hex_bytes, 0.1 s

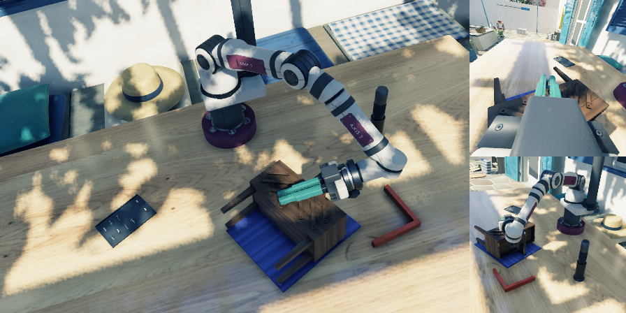R -1 793 570, -97 22 -12, -13 -3 99, 6. Camera 947, -11 74 66, 99 14 0

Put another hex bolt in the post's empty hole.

7E5800807800800800FFD
